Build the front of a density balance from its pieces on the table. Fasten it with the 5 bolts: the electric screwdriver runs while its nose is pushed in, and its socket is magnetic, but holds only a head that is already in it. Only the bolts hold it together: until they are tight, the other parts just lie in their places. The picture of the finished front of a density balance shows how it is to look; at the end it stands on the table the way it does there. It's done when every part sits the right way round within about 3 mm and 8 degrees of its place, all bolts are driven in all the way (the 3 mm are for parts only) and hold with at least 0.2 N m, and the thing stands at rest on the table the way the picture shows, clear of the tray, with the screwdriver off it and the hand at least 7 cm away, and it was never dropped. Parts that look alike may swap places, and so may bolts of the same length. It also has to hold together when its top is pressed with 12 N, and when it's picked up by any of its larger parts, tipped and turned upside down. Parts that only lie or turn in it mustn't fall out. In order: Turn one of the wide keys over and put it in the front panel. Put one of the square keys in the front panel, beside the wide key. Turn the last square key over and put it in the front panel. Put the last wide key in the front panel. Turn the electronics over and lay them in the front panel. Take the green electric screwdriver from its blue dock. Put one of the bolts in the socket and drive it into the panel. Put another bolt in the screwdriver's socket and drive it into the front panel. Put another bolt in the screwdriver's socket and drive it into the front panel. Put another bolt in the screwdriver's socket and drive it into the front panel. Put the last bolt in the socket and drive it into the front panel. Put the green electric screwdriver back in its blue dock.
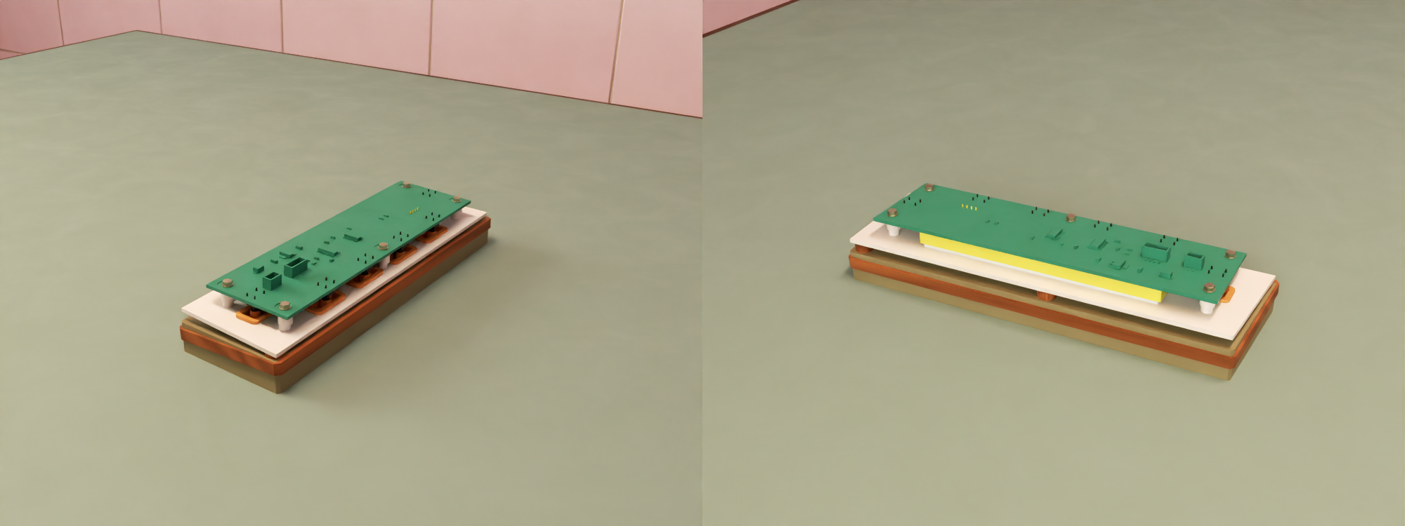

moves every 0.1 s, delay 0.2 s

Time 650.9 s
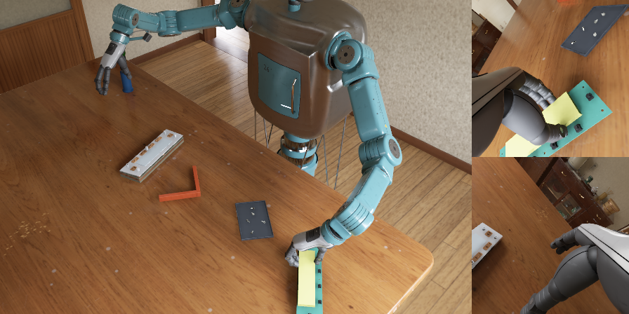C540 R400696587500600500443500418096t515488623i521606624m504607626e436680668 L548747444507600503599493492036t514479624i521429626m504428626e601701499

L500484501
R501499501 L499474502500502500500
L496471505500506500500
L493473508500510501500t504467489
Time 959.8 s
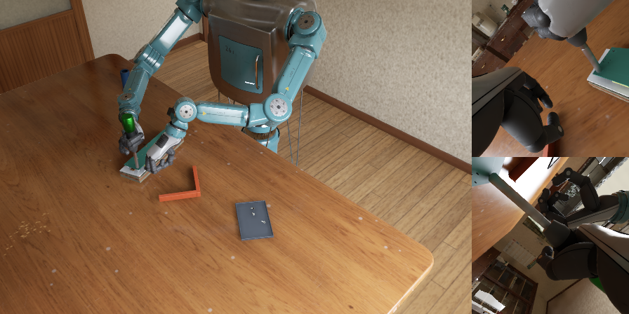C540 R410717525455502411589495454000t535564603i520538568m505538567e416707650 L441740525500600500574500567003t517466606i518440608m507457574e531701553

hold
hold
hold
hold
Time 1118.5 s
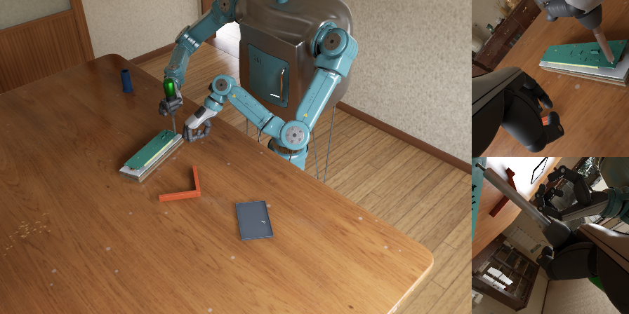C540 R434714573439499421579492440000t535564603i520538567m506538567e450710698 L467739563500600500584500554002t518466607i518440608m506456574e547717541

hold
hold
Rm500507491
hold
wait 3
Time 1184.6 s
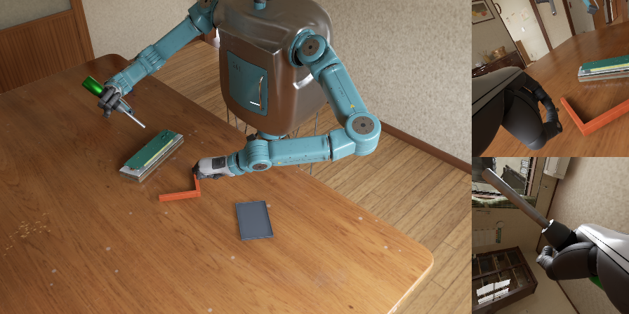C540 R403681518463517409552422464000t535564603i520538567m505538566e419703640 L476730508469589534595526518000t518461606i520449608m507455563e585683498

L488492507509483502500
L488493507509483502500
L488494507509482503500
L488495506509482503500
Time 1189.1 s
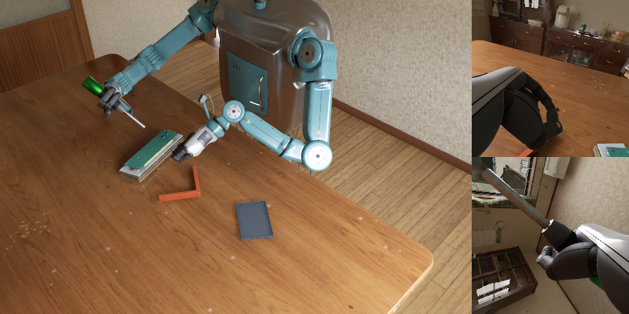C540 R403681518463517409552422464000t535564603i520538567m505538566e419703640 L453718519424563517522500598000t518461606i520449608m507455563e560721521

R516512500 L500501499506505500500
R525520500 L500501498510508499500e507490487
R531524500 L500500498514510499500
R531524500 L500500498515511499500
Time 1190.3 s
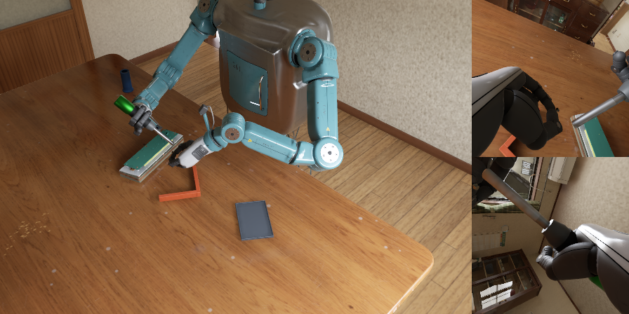C540 R423697518463518409551422464000t535564603i520538567m506538566e434719641 L453718520437550559547464581000t518461606i520449608m507455563e564712512

hold
Rm500508492
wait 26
Ri501509489
hold
hold
hold
hold
hold
hold
hold
hold
hold
hold
hold
Ri502509490
hold
hold
hold
hold
hold
Ri501509490
hold
hold
hold
hold
hold
hold
hold
hold
hold
hold
hold
hold
hold
hold
L501500503501501500500
L502500508502502500500
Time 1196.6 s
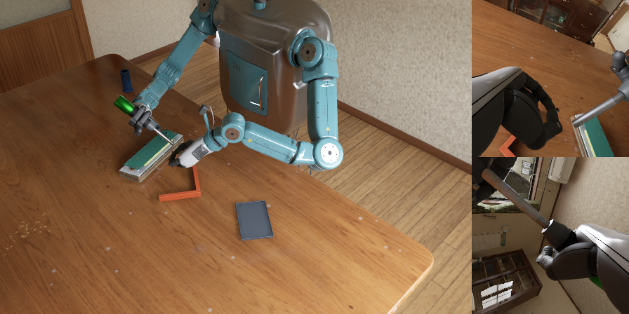C540 R423697518463518409551422464000t535564603i520538567m505538566e434719641 L453718520437550559547465581000t518461606i520449608m507455563e564712512

L503500512503502500500
L504499514504502500500
L503498512503502500500
L501498508502502500500
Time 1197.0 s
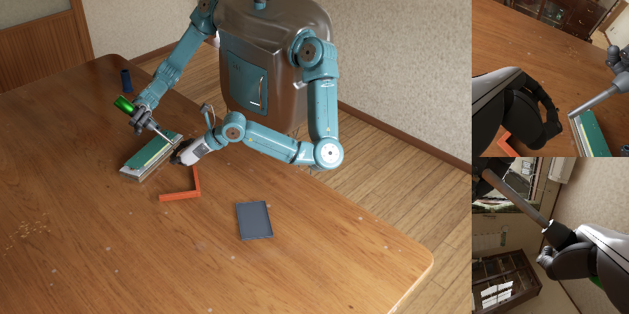C540 R423697518463518409551422464000t535564603i520538567m505538566e434719641 L454718524438548562549462578000t518461606i520449608m507455563e565713512

L500499504
L500499501
hold
hold
hold
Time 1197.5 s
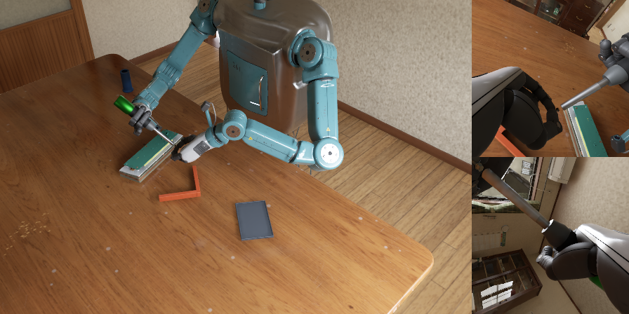C540 R423697518463518409551422464000t535564603i520538567m505538566e434719641 L455718527439546565551460576000t518461606i520449608m507455563e565713513

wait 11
Rm500508491
hold
hold
hold
Rm500508492
hold
hold
hold
hold
L499499501496497500500
L498498502493494501500
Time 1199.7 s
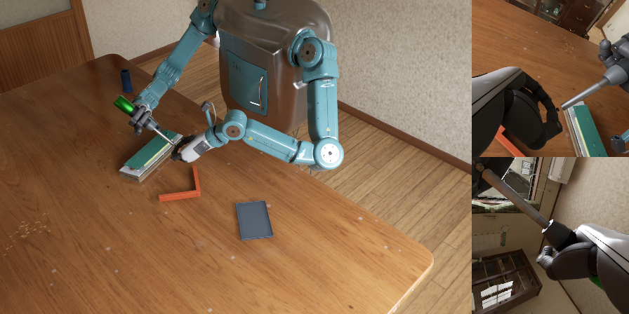C540 R423697518463518409551422464000t535564603i520538567m505538566e434719641 L455717527439547565551460576000t518461606i520449608m507455563e565713513

L498498502495495501500
L498498501
hold
L499500500
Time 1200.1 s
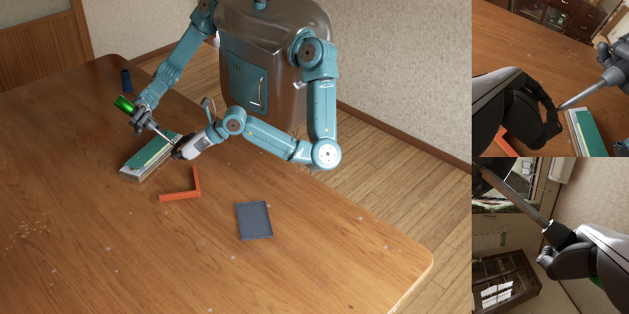C540 R423697518463518409551422464000t535564603i520538567m505538566e434719641 L454717527435550558546466582000t518461606i520449608m507455563e564714514

L499500501
hold
hold
Rm500508493
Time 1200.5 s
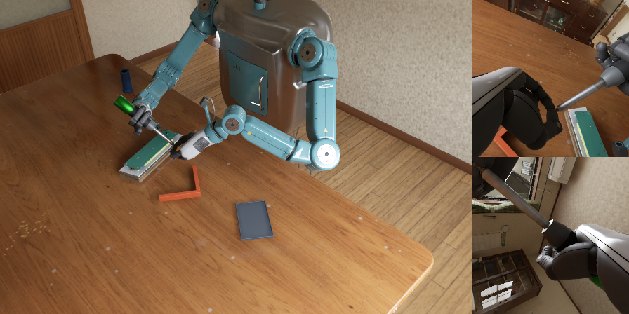C540 R423697518463518409551422464000t535564603i520538567m505538566e434719641 L453717527435550558546465582000t518461606i520449608m507455563e563715514

hold
L501500501
Rm501508492 L501499500
L501499499
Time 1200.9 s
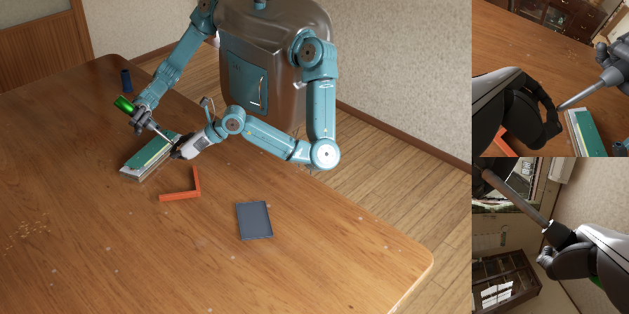C540 R423697518463518409551422464000t535564603i520538567m505538566e434719641 L453717527435550558546466582000t518461606i520449608m507455563e563715514

hold
L499500499
L499501499
hold
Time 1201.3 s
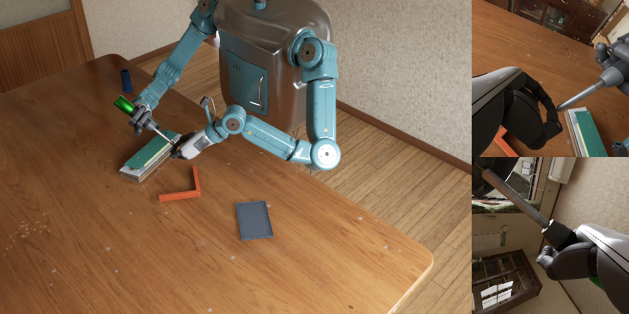C540 R423697518463518409551422464000t535564603i520538567m506538566e434719641 L454717527435550558546466582000t518461606i520449608m507455563e563714514

L500501501
hold
L500499501
hold
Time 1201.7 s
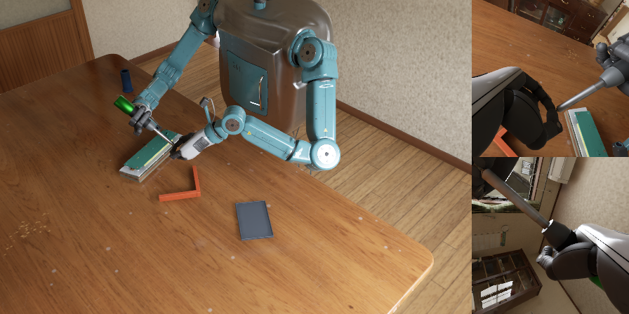C540 R423697518463518409551422464000t535564603i520538567m506538566e434719641 L453717527435550558546466582000t518461606i520449608m507455563e563715514

hold
L500499500t500496498
Ri502509491 L499499501
hold
Rm500508492 L501500500t501496498
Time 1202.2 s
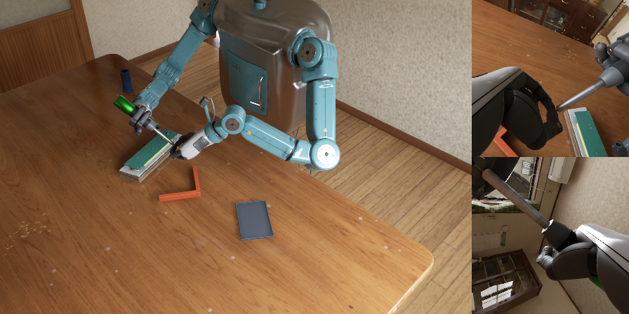C540 R423697518463518409551422464000t535564603i520538567m506538566e434719641 L453717527435550558546465582000t518461606i520449608m507455563e563715514

L502501499
Ri501509490 L503503499
L505505499
L506505499
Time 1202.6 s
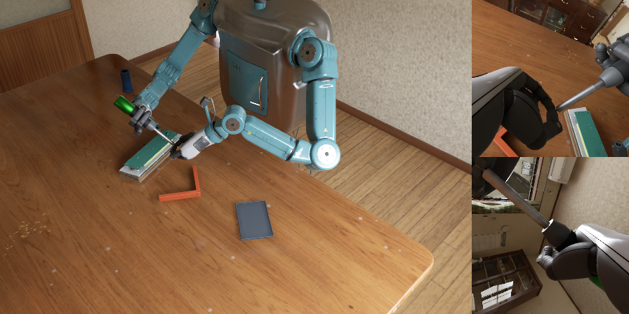C540 R423697518463518409551422464000t535564603i521538567m506538566e434719641 L454717527435550558546466582000t518461606i520449608m507455563e563715514

L506504499t500496498
L503503499t499496498i500503498
hold
L500501500
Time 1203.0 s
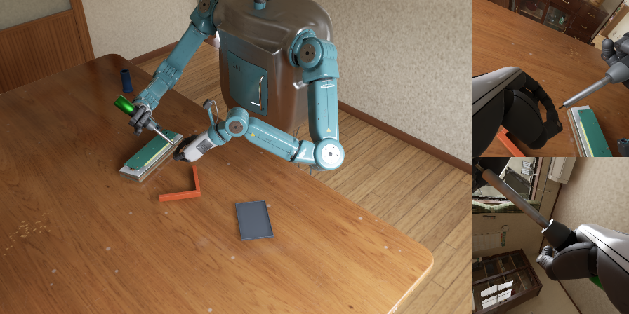C540 R423697518463518409551422464000t535564603i520538567m506538566e434719641 L456719526435550558546466582000t519460606i520450607m507455563e566715514

hold
hold
hold
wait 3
Ri501509490
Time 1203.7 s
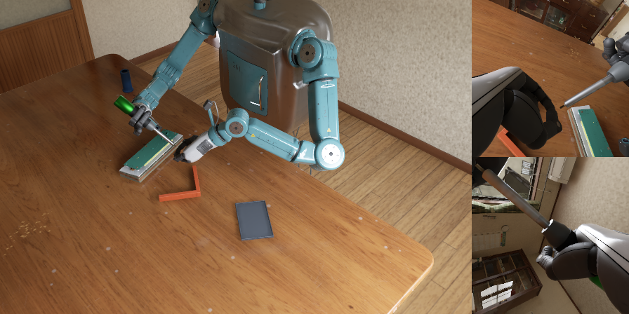C540 R423697518463518409551422464000t535564603i520538567m506538566e434719641 L456719526435550558546465582000t518460606i519450607m507455563e566715514

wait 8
Rm500508492
hold
hold
hold
hold
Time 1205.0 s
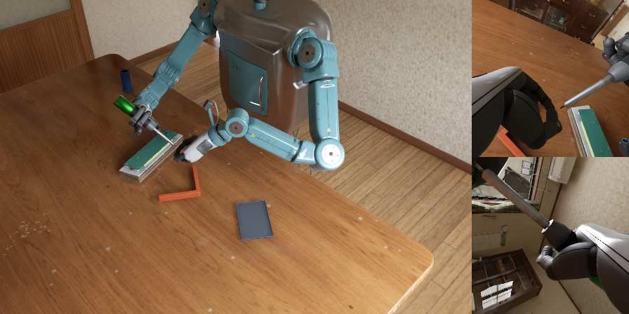C540 R423697518463518409551422464000t535564603i520538567m505538566e434719641 L456719526435550558546466582000t518460606i519450607m507455563e566715514

hold
hold
Ri501509489
hold
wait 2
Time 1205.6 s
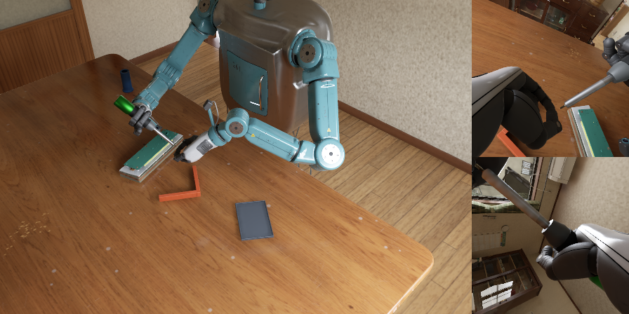C540 R423697518463518409551422464000t535564603i520538567m505538566e434719641 L456719526435550558546466582000t518460606i519450607m507455563e566715514

hold
Ri502509490
hold
hold
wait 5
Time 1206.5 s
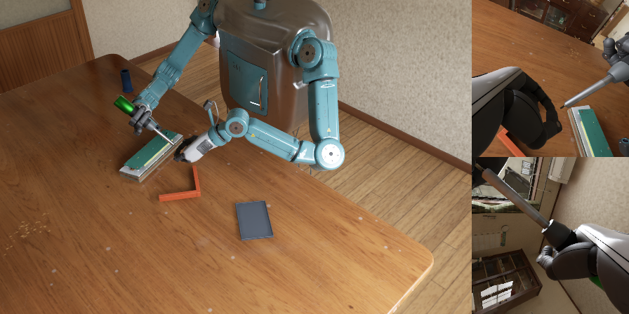C540 R423697518463518409551422464000t535564603i520538567m505538566e434719641 L456719526435550558546466582000t518460606i519450607m507455563e566715514

hold
hold
Ri501509490
hold
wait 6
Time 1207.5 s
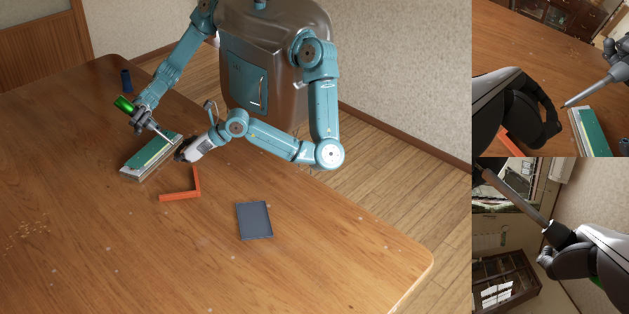C540 R423697518463518409551422464000t535564603i520538567m505538566e434719641 L456719526435550558546466582000t518460606i519450607m507455563e566715514

hold
hold
hold
hold
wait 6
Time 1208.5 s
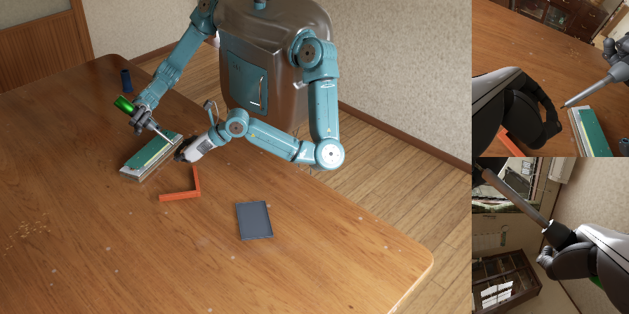C540 R423697518463518409551422464000t535564603i520538567m505538566e434719641 L456719526435550558546466582000t518460606i519450607m507455563e566715514

hold
hold
hold
Rm501508492
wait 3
R499499501 L501500500
R494498503501501503500 L505503496498501499500
R489497506502501506500 L508506491496503498500
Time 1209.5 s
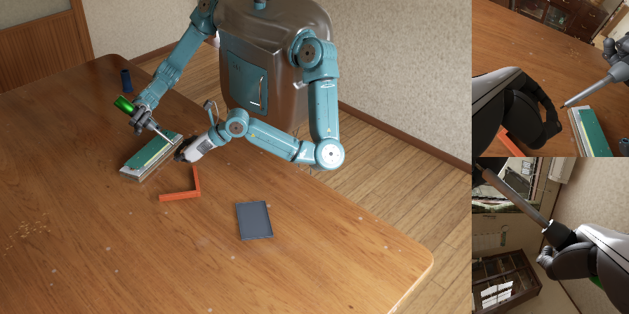C540 R423697518463518409551422464000t535564603i520538567m506538566e434719641 L456719526435550558546466582000t518460606i519450607m507455563e566715514

R485499508504502510500 L503509491491506495500t500497499i500501499m500500502
R484503509505503513500 L494510494486509493500t500499500i500498500m500503504
R483506510506504515500 L483512498481512490500t500505501i499491501m500501509
R484509510506504516500 L476513500478514489500t500506501i499491501m500501506
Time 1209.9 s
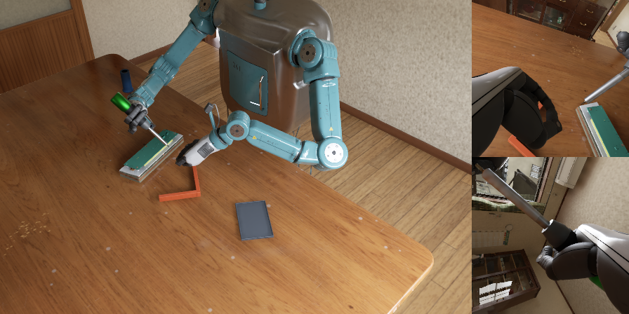C540 R418696521459516410559430460000t535564603i520538567m506538566e430716643 L458722523442559556550471582000t518460606i519450607m507455564e568713513

R484509510506504516500 L473512501477515488500
R484508511507503516500m500508493 L472512501477515488500t499503500m500500502e456485495
R484507511507503516500 L472513501477515488500
R484508511506504516500 L473514501477515488500m500500502
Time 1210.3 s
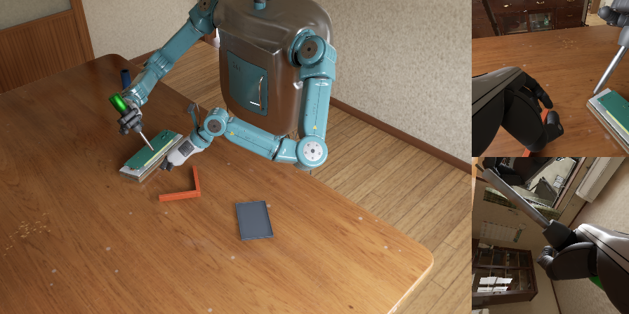C540 R410700525450512414571449452000t535564603i520538567m506538566e425712648 L448729522465583544563486577001t518465607i518441608m507457571e553709509

R484509510506504516500 L474513502478515488500m500500502
R484508511506504516500 L475513502478514489500
R485508510506503515500m500508492 L477512503481512491500m499500502
R486509509505503514500 L481511503484510492500
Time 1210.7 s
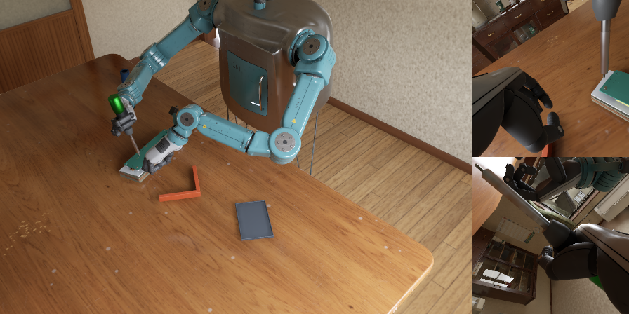C540 R403703530443505418578472444000t535564603i520538567m506538566e421708653 L438735522489598519577497563002t517466606i518440608m507457573e535702510

R489511507504502510500 L489506501490506495500
R494514505503502506500i502509490 L496502500
R498513502 L500500500
R500511501
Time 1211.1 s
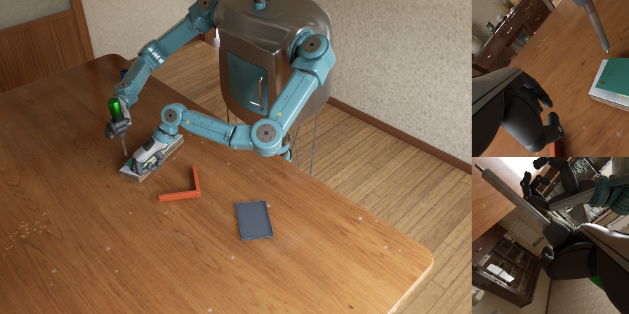C540 R398707533440499420579490440000t535564603i520538567m505538566e420706657 L432739522501600500584500554002t517466606i518440608m506457574e523698514

R500506500501500500500
R500502500
hold
hold
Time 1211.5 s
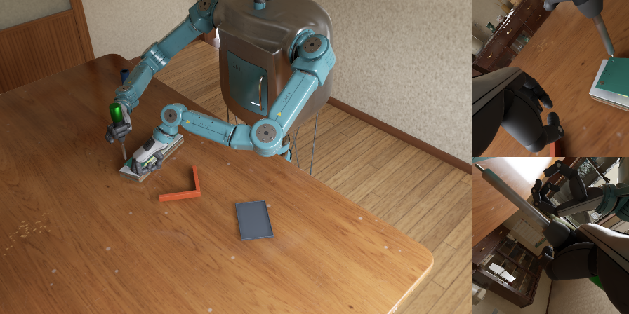C540 R397711534439498421579492439000t535564603i520538567m505538566e422709657 L432739522500600500584500554002t517466606i518440608m506457574e523698514

Ri501509490
hold
hold
hold
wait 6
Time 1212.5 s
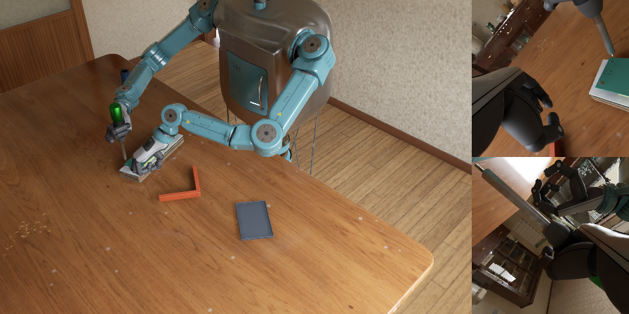C540 R397711534439498421579492439000t535564603i520538567m505538566e422708657 L432739522500600500584500554002t517466606i518440608m506457574e523699514

hold
hold
hold
hold
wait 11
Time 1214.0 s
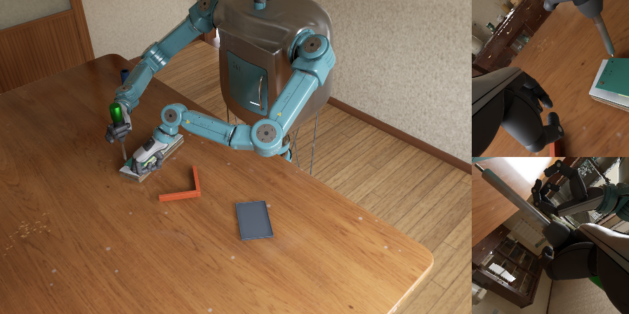C540 R397711534439498421579492439000t535564603i520538567m505538566e422708657 L432739522500600500584500554002t517466606i518440608m506457574e523698514

hold
hold
hold
hold
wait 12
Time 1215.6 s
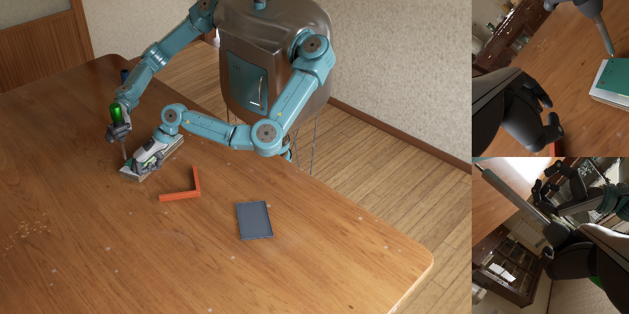C540 R397711534439498421579492439000t535564603i520538567m505538566e422708657 L432739522500600500584500554002t517466606i518440608m506457574e523698514

hold
hold
hold
Rm500507491
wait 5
Rm500508492
hold
hold
hold
hold
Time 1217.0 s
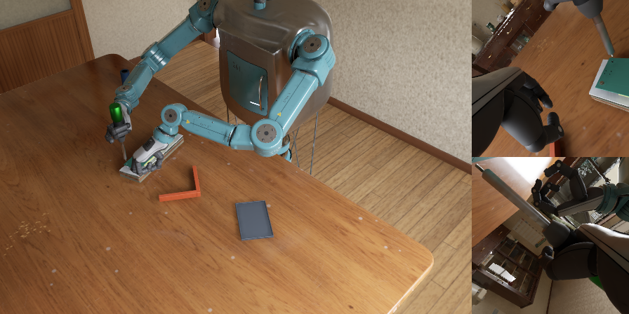C540 R397711534439498421579492439000t535564603i520538567m505538565e422708657 L432739522500600500584500554002t517466606i518440608m506457574e523698514

hold
Rm501508493
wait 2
R500500500
R501502499
R501503498
R501504498500500500500
